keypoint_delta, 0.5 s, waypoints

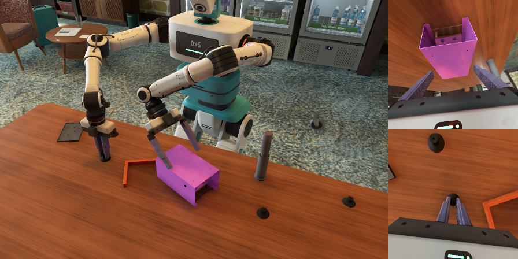R -370 814 948, 0 100 1, 92 0 -39, 18. L -36 707 814, 49 72 -48, 70 0 71, 128. Base. Camera 837, 0 59 81, 100 0 0

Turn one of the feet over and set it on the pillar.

R500500500505500498495500502 L494484506500499500501499499 B500500500
